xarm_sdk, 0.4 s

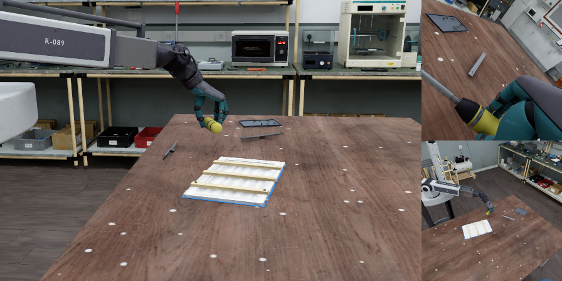R 509 529 852, 1 0 -100, 91 41 1, 28, tips 16 22 122, 22 64 123, 5 64 123, -12 64 119, -27 61 108. Base. Camera 626 -845 1165, -8 96 -26, 100 8 0
arm.set_servo_cartesian([509.1, 528.7, 852.0, 179.6, 0.3, 114.5])
arm.set_gripper_position(252)
arm.move_thumb(15.7, 21.7, 122.4)
arm.move_index(21.7, 64.3, 123.0)
arm.move_middle(4.5, 64.3, 122.7)
arm.move_ring(-12.5, 64.4, 119.5)
arm.move_little(-26.9, 60.8, 107.9)
base.move(0.0, 0.0, 0.0)

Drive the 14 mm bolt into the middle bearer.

arm.set_servo_cartesian([516.0, 521.1, 854.7, 179.5, 1.4, 115.5])
arm.set_gripper_position(116)
arm.move_thumb(16.7, 54.7, 109.4)
arm.move_index(20.7, 46.3, 118.0)
arm.move_middle(4.5, 52.3, 117.7)
arm.move_ring(-12.5, 61.4, 118.5)
arm.move_little(-27.5, 59.7, 108.0)
